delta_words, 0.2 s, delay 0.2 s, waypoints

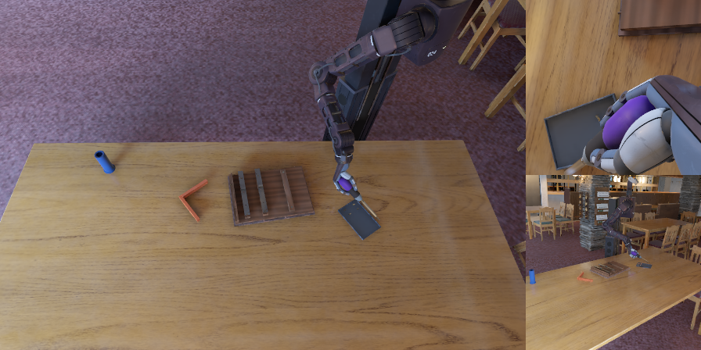R 353 1081 601, 63 42 -66, -62 78 -10, 21, tips 13 21 105, 20 53 104, 5 57 104, -8 36 47, -18 35 43. Base. Camera 1180, 1 85 52, 100 -2 0

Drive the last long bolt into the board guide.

R right 4 up 21 near 3 tipnear 1 ccw 3 tipleft 8 close 14t501516495i498494498m499489495r500500500l500500500 B500500500
